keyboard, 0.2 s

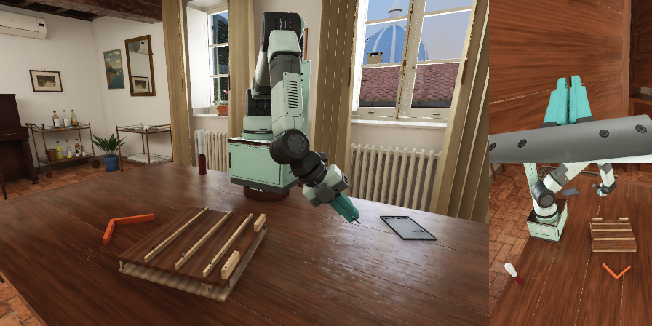R 256 277 587, 69 72 -7, 67 -67 -32, 7. Camera 406, 0 24 97, 100 1 0

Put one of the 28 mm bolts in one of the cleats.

> a41 r7 s20 k9 q9 j3
